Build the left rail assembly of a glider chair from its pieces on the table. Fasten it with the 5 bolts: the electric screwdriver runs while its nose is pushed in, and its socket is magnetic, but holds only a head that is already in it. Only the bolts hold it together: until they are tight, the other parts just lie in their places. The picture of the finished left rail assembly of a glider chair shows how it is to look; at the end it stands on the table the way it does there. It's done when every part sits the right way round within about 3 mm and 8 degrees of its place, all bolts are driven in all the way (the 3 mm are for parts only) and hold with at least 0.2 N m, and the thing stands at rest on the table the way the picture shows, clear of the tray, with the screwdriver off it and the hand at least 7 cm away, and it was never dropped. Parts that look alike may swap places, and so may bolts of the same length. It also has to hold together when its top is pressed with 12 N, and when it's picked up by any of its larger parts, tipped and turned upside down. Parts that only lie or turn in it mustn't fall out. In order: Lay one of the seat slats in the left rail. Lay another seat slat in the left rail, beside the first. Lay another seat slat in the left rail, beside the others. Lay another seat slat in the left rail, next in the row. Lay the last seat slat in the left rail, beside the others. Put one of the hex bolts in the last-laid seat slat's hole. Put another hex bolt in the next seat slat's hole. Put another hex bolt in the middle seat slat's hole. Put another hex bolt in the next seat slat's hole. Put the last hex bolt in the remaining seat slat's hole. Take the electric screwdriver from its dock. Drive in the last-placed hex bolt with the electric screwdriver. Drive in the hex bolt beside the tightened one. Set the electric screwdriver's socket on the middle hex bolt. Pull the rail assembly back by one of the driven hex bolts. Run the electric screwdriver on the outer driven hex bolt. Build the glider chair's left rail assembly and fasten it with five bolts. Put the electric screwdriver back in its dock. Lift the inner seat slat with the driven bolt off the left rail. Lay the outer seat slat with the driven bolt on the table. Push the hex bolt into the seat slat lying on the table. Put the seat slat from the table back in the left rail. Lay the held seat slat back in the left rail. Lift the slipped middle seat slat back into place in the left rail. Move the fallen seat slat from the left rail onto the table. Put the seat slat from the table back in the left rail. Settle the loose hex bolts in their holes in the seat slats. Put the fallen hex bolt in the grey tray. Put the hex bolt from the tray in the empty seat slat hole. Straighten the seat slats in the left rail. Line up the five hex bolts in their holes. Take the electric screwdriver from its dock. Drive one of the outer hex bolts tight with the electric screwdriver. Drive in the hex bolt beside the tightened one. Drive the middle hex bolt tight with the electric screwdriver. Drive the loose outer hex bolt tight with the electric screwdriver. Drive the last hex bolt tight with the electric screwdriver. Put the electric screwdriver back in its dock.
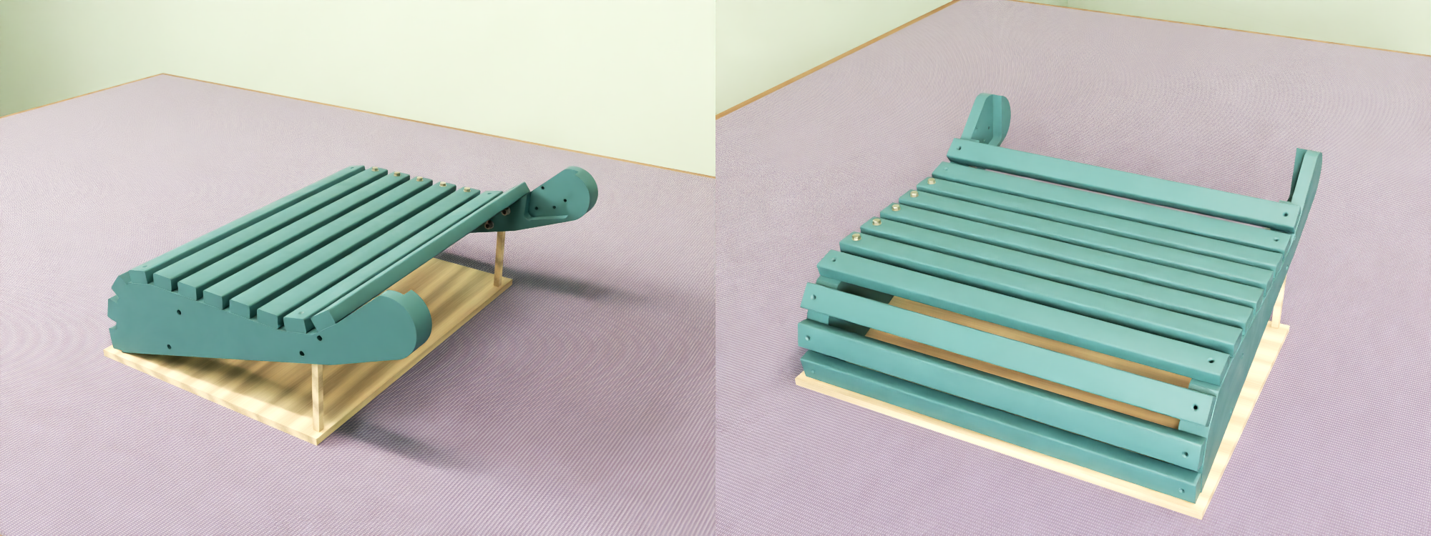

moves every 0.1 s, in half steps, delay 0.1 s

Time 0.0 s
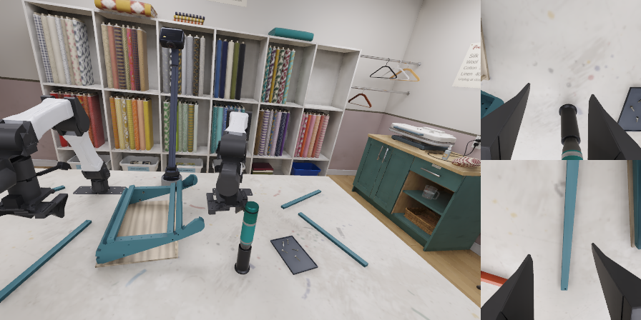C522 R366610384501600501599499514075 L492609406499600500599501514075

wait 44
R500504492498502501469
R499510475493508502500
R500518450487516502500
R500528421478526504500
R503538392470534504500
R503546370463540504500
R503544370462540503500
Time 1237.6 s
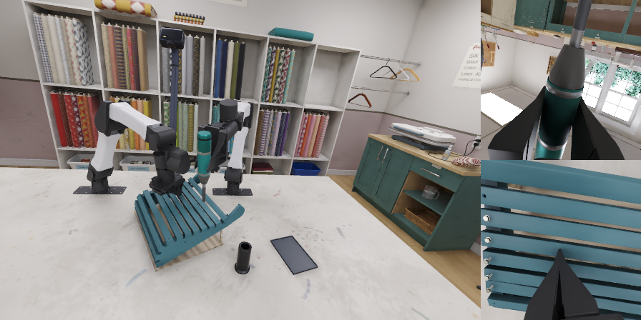C522 R449612434511599513581499441000 L473562391463519409593497462037

hold
hold
hold
hold
hold
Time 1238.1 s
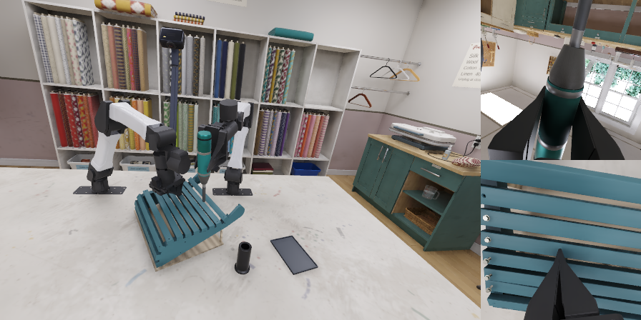C522 R449612434511599513581499441000 L473562391463519409593497462037

hold
hold
hold
hold
hold
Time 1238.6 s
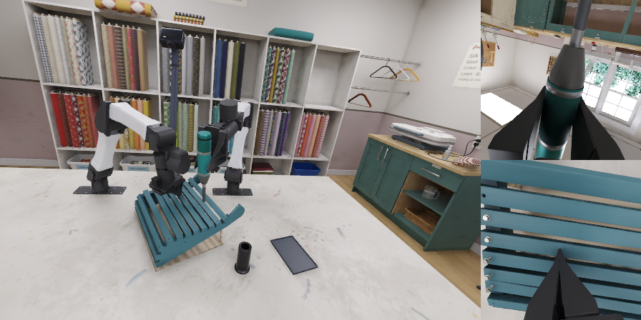C522 R449612434511599513581499441000 L473562391463519409593497462037

hold
hold
hold
hold
hold
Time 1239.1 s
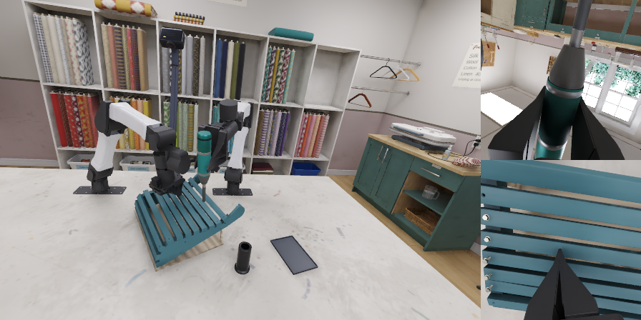C522 R449612434511599513581499441000 L473562391463519409593497462037

hold
hold
hold
hold
hold
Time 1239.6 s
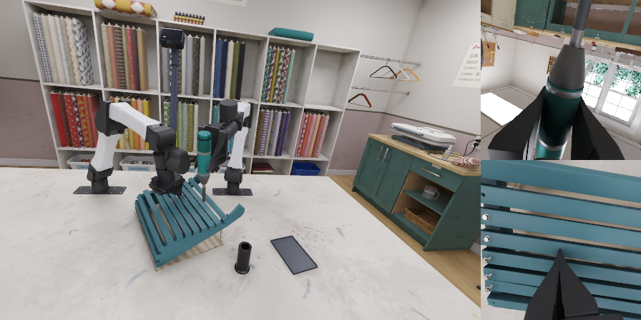C522 R449612434511599513581499441000 L473562391463519409593497462037

hold
hold
hold
hold
hold
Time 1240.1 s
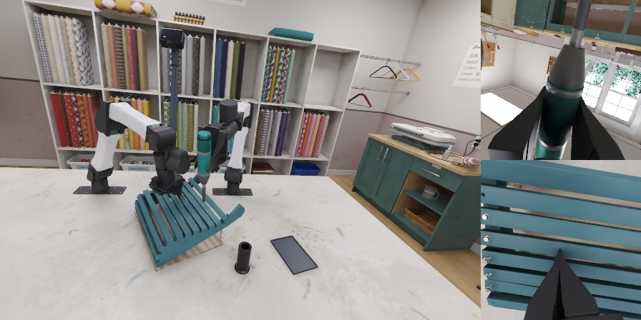C522 R449612434511599513581499441000 L473562391463519409593497462037

hold
hold
hold
hold
hold
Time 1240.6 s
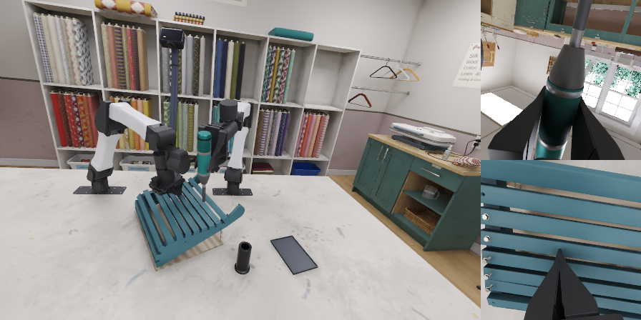C522 R449612434511599513581499441000 L473562391463519409593497462037

hold
hold
hold
hold
hold
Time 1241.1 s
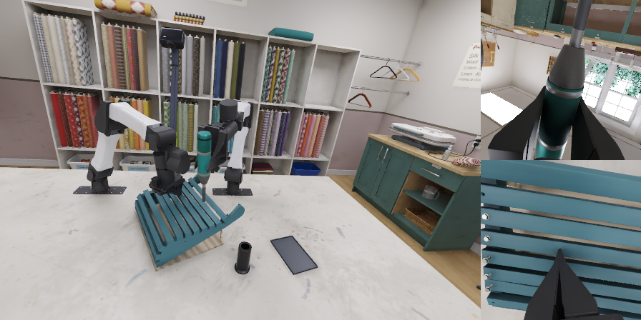C522 R449612434511599513581499441000 L473562391463519409593497462037

hold
hold
hold
hold
hold
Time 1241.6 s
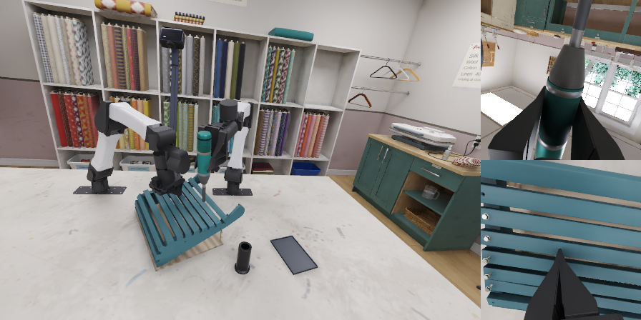C522 R449612434511599513581499441000 L473562391463519409593497462037

hold
hold
hold
hold
hold
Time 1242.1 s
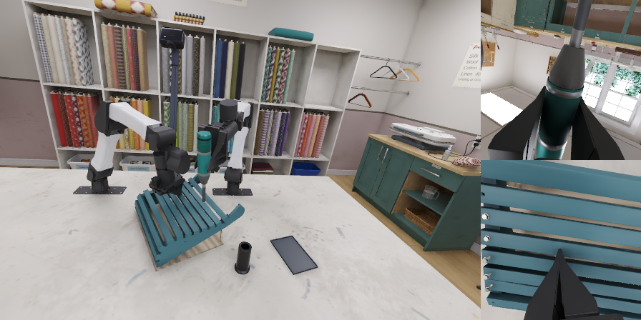C522 R449612434511599513581499441000 L473562391463519409593497462037

hold
hold
hold
hold
hold
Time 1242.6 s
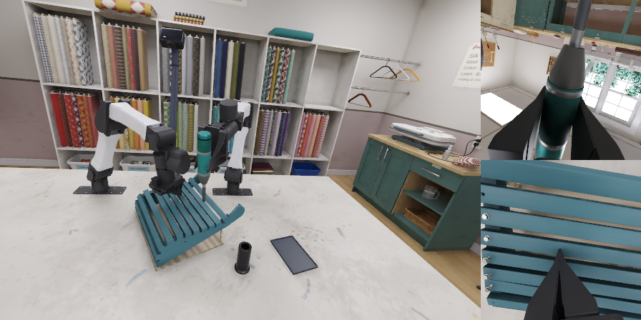C522 R449612434511599513581499441000 L473562391463520409593497462037

hold
hold
hold
hold
hold
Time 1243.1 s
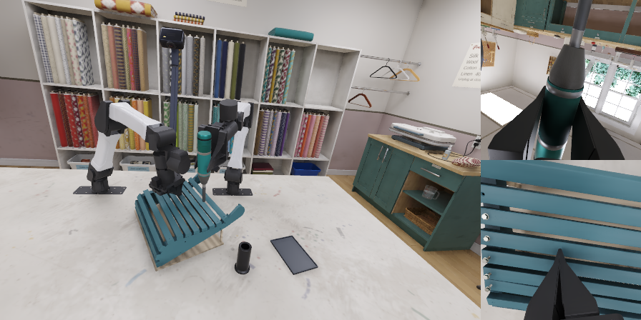C522 R449612434511599513581499441000 L473562391463520409593497462037

hold
hold
hold
hold
hold
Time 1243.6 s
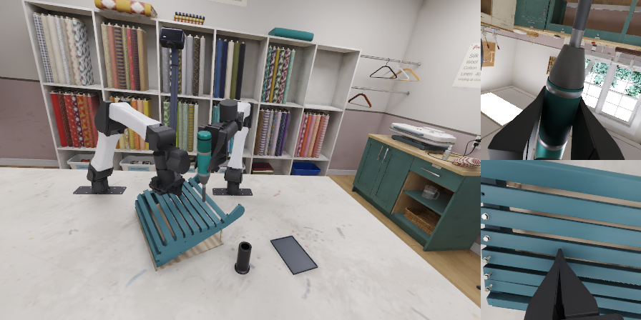C522 R449612434511599513581499441000 L473562391463520409593497462037

hold
hold
hold
hold
hold
